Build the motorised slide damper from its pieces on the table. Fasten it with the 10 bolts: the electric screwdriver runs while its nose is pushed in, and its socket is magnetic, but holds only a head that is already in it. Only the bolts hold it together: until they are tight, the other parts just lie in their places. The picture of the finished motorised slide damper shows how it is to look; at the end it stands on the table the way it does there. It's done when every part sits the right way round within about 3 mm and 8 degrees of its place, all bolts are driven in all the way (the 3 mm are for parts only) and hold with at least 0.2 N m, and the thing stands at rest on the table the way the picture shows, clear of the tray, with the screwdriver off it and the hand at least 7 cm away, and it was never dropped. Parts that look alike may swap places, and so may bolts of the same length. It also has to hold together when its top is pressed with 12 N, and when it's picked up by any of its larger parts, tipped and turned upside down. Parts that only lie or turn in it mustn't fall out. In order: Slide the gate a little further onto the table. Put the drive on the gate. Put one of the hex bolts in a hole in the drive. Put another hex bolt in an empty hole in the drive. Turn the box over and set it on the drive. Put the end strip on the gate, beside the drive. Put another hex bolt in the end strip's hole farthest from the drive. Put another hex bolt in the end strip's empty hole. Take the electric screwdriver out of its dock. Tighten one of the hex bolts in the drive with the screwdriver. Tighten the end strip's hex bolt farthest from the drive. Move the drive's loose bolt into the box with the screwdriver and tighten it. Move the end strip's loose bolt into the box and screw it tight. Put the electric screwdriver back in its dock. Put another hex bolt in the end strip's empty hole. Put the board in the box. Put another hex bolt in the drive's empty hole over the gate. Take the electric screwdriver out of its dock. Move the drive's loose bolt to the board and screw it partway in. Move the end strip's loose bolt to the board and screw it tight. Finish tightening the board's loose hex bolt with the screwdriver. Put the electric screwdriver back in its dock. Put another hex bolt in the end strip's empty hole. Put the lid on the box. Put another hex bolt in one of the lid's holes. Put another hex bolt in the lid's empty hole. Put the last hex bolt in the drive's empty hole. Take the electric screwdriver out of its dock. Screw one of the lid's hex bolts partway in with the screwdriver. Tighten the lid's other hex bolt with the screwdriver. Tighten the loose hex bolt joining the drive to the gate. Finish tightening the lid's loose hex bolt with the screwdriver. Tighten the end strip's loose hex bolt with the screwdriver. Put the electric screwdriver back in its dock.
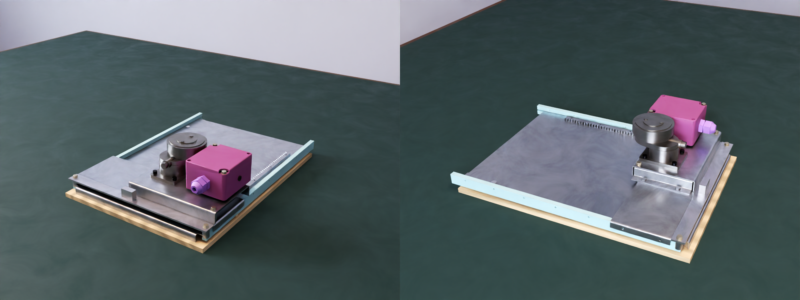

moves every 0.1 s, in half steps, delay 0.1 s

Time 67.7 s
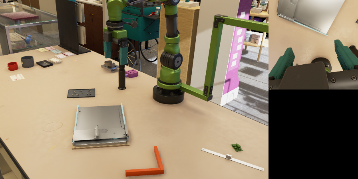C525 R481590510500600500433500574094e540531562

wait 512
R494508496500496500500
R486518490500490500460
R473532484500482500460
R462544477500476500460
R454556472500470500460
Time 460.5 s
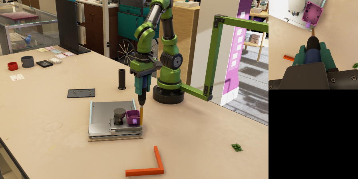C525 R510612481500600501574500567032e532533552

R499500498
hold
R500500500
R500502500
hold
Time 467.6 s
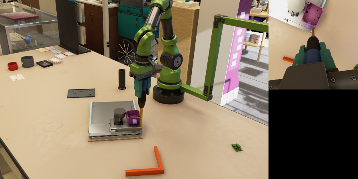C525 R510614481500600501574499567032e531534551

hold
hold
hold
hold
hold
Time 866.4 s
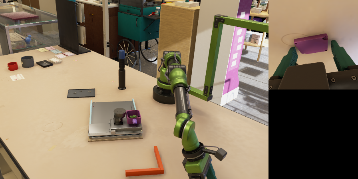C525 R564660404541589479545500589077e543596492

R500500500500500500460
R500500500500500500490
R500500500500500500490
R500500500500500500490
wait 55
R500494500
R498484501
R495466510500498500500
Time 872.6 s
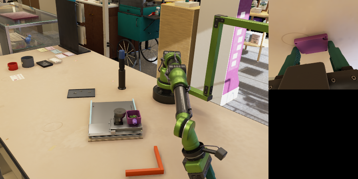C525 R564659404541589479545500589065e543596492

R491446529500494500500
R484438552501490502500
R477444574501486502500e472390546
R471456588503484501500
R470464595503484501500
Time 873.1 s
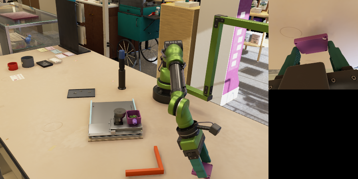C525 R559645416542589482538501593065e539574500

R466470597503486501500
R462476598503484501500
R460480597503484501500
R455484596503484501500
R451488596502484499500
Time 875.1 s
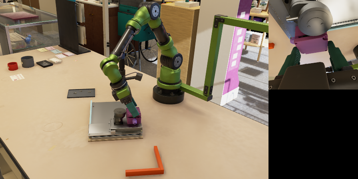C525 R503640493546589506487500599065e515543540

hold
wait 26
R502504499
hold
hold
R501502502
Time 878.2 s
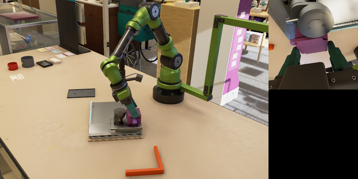C525 R503641493546589506487500599065e515544539

hold
R500500500
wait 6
R500502500
R500504500
hold
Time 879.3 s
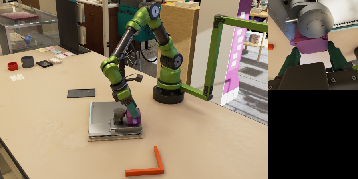C525 R504642493546589506487500599065e515544539

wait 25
R498500501
R498500501500500500500
hold
hold
hold
hold
hold
hold
hold
hold
hold
hold
hold
hold
hold
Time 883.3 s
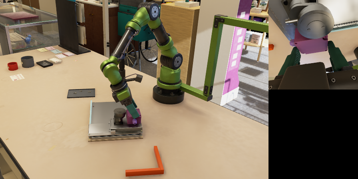C525 R504642493546589506487500599065e515544539

hold
hold
hold
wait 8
R498500501
hold
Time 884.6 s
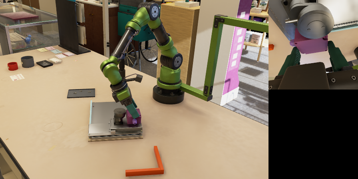C525 R504642493546589506487500599065e515544539

R496500501
hold
hold
hold
hold
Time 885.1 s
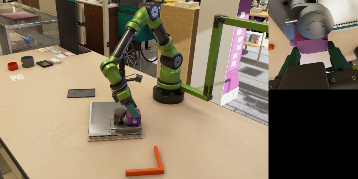C525 R503642493546588506487500599065e515544539

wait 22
R496500501500500500514
R496500501500500500511
hold
hold
hold
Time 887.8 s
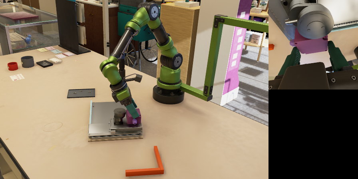C525 R503642493547588506487500599066e514544539

hold
hold
hold
hold
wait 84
R500492500
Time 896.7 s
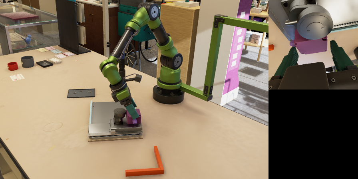C525 R503642493546588506487500599076e514544539

R499482498
R498468501503504501500
R494458508505512502475
R483458525513526506500
R472468542522542509500
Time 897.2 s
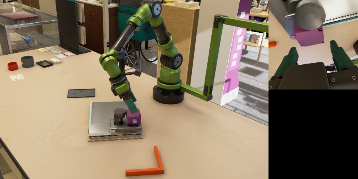C525 R502634495545589505494497600074e517542542

R462476556525556510500
R455482565527562512500
R453486567528564514500
R453492565528566514500
R453496567525568512500
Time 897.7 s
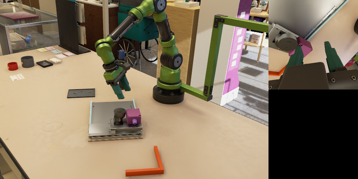C525 R490628511537593505549476584051e523537548

R453498567524568513500
R453500567522566514500
R452502568522568514500
R451504566521568512500
R451504566519568512500
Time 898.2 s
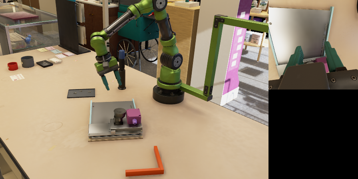C525 R477628529528596503591472530051e524535553

R453506567517570513500
R455508566515570512500
R455510565515570512500
R451512566513570512500
R451516566511570513500
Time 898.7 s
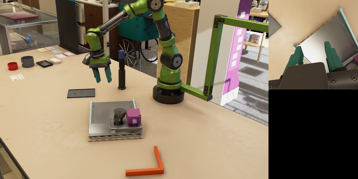C525 R463630547518598502591484462051e521536554

R455520565510570511500
R455520566508570512500e470512504
R453522567506570513500
R455528565506570511500
R456536562506572511500
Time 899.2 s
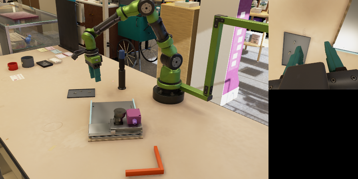C525 R450636566509600501547496412051e513540554

R460544556504568511500
R467550545501560510500
R478548529501544508500
R489540512499526504500
R497526503501514502500
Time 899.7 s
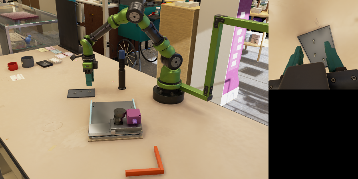C525 R441649577501600500495500400051e501548553

R500510500
hold
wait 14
R500500500500500500463
R499506498
R499518498500504500500
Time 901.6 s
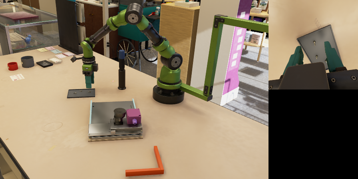C525 R441651578500600500492500400051e500549552

R499524498500506500500
R499526498500506500500
R497526499
R500526500
R500520500
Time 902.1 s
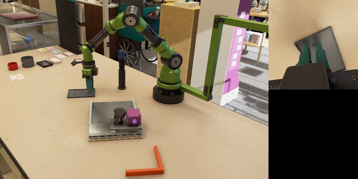C525 R441657577501600500488500401014e496552551

R500514500
R500508500
R500508500
R500508500
R500504500500500500487
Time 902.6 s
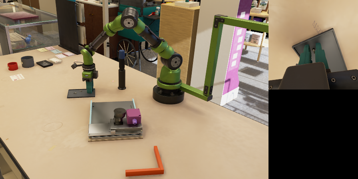C525 R441661577500600500488500401014e495554551

hold
hold
hold
hold
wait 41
R502494499
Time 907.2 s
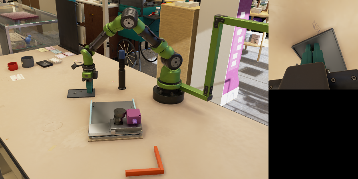C525 R441661577500600500488500401006e495554551

R502484499500500500500
R500480500500486500500
R500484500500466500500e510486518
R500488500500448500500
R500490500500434500500
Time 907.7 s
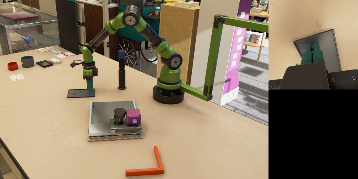C525 R441657577500600500505500400006e497552552

R498490501500426500500
R497490499500424500500
R497492497500426500500
R496498499500426500500
R496502499500424500500
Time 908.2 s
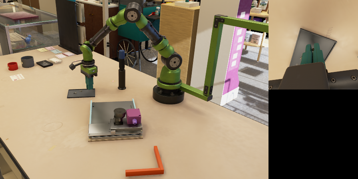C525 R440655577500600501569500427006e498549558

R497504497500424500500
R497508499500424500500
R498510501500424500500
R497512499500430500500
R499512498499438498500e494504525
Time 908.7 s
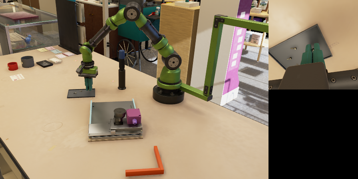C525 R440657576500600500600500491006e498549564

R500514500499456498500
R501514502498476501500
R500514500500488500500
R500512500500496500500
hold
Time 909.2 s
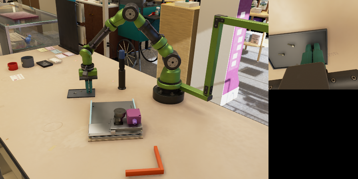C525 R439661576500600500598500521006e496550568

R500502500
hold
hold
hold
R500502500500500500515
R500502500500500500506
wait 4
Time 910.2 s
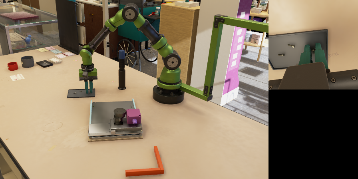C525 R439661576500600500598500521012e495550568

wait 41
R500494500
R500482500
R499476498490500497500
R501478496477500495500
R500482494468500494500
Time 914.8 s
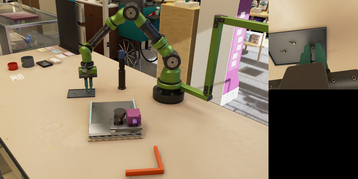C525 R439657576502600495598499521012e497549569

R502484493464500494538
R502484495464500494500
R501484496466500493500e490516533
R499484498466500493500e484520522
R499484498466500493500
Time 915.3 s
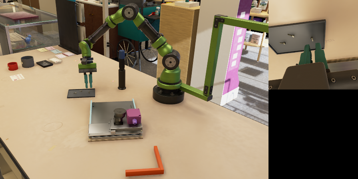C525 R440652574508592463598500521019e495552581

R501484497466500493500e483524525
R501484497466500493500e481528519
R500484500466500493500e480530522
R500486500466500493500e479534524
R501488502464502494500e479536524
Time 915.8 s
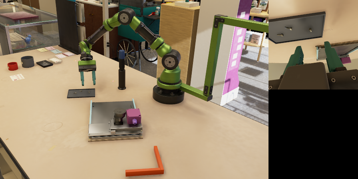C525 R440648574514575435598500522050e490559587

R501488502464500494500
R499496503470500493500e481540524
R500508500479502495500
R499510498487500498500
R500504500
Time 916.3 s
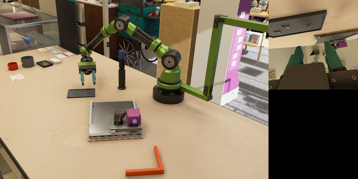C525 R440647574517554417598500521050e485569593

hold
hold
hold
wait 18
R500504500500500500463e495504493
R500516500
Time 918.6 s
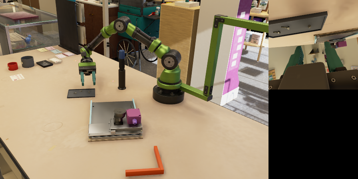C525 R440648575518553417598500521050e485570594

R500524500e487516492
R498528501
R498528501e487520492
R500528500
R500522500e488516489
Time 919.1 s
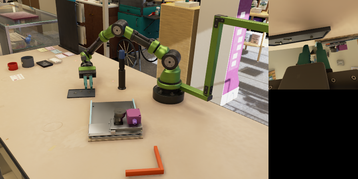C525 R440654575518553417598500521013e482574592

R500516500
R500512500e492510490
R500510500
R500508500
hold
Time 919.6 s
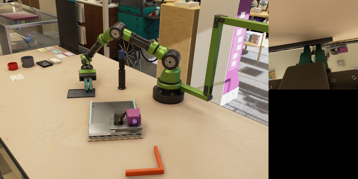C525 R439658574518553417598500521013e479578590

hold
R502504499502500499487
hold
hold
hold
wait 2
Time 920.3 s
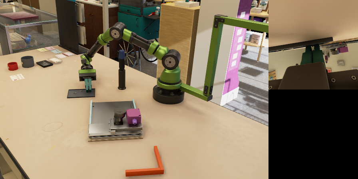C525 R439658574518553417598500521006e479578590

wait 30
R503498501e497500491
R503488501
R503472497501496508500e504478480
R507456489501486521500
R517446475502476535500
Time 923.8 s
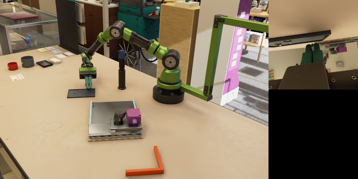C525 R440654574517554418597505523006e479575587

R530446458504468547500
R538454444504462554500
R544462438505458556500
R547470435505456557500
R548476432507454557500
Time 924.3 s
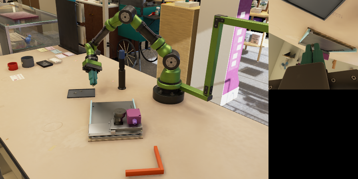C525 R450641561515564425571546553006e492555579

R551480434506452555500
R549482434508452552500
R548484432507450551500
R548486430508448548500
R548488430508448548500
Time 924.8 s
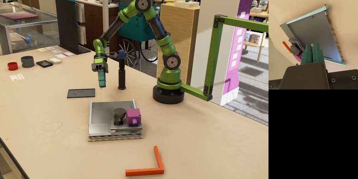C525 R464636542511575435509564576006e511539571

R548490432510446547500
R548492432509444545500
R548492432511444543500
R550494432510444541500
R552498431512442540500
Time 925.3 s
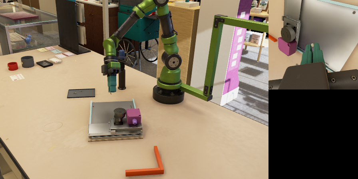C525 R478634523506585447444547568006e528532566

R552500431513440538500
R552500431513440536500
R548500439511442532500
R541502448512450528500
R529510460509462520500
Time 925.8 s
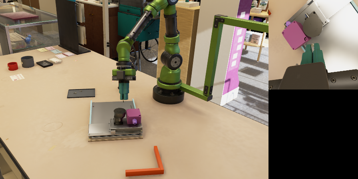C525 R492634505502592460405514527006e538531564

R514522478504478511500
R506524492501492504500
R501520497500498500500
R500512500
hold
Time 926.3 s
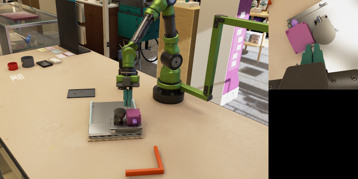C525 R495639501500593463401506513006e535531561

hold
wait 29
R500502500
R499506503
R499508503
hold
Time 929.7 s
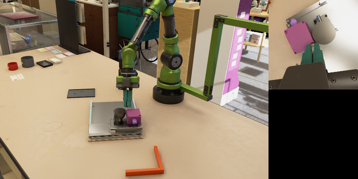C525 R495640501501593463401506513006e535532560

hold
hold
hold
hold
hold
hold
hold
hold
hold
R501500502
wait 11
R500502500
R500504500
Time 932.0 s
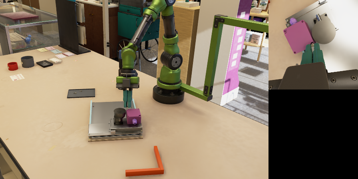C525 R495640502500593463401506513006e534532560

R500504500
R500504500
hold
hold
R500502500
R500504500
